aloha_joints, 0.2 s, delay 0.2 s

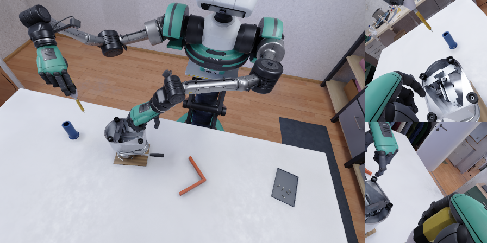R joints 67 60 -8 76 85 -99 -35, 527 -454 369, 12 8 -99, 77 62 14, 26, tips 14 23 124, 23 65 125, 6 65 125, -10 43 56, -22 42 51. L joints 104 -3 -86 58 102 -60 -15, 542 -200 263, 1 -1 -100, -29 96 -1, 47, tips 15 -3 124, 15 -87 122, 6 -44 74, -10 -41 66, -21 -38 59. Torso joints 229. Base. Camera 925 -1 851, -60 -9 -80, -22 97 5
[1.824, -0.049, -1.508, 1.004, 1.785, -1.041, -0.254, 0.49, 0.015, -0.003, 0.124, 0.015, -0.087, 0.122, 0.006, -0.044, 0.074, -0.010, -0.041, 0.066, -0.021, -0.038, 0.059, 1.167, 1.051, -0.148, 1.325, 1.488, -1.726, -0.604, 0.27, 0.014, 0.023, 0.124, 0.023, 0.065, 0.125, 0.006, 0.065, 0.125, -0.010, 0.043, 0.056, -0.022, 0.042, 0.051, 0.229, 0.000, 0.000, 0.000]

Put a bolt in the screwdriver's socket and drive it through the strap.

[1.863, 0.212, -1.637, 1.388, 1.579, -0.893, 0.243, 0.25, 0.016, -0.019, 0.107, 0.017, -0.069, 0.107, 0.006, -0.044, 0.074, -0.010, -0.041, 0.066, -0.021, -0.039, 0.059, 1.178, 0.949, -0.216, 1.451, 1.417, -1.658, -0.453, 0.12, 0.018, 0.052, 0.115, 0.021, 0.049, 0.120, 0.006, 0.053, 0.120, -0.010, 0.044, 0.055, -0.021, 0.042, 0.050, 0.233, 0.000, 0.000, 0.000]
